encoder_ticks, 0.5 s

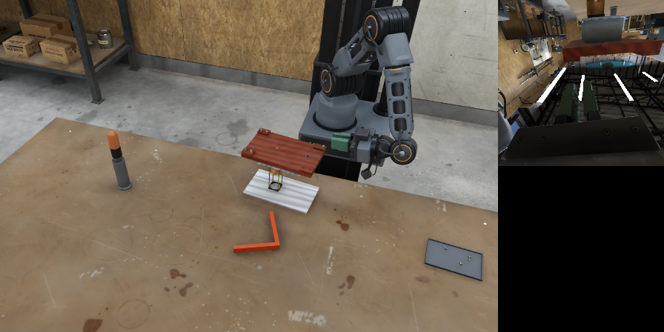R joints -36 29 121 -50 102 -29, 353 41 219, -8 -99 -12, 99 -6 -11, 11. Torso joints 460. Base. Camera 1387 123 979, -72 -24 -65, -32 95 0
1634,2382,3427,1477,3211,1720,11,460,0,0,2048

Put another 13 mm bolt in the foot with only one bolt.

1510,2428,3355,1418,3148,1658,14,460,0,0,2048
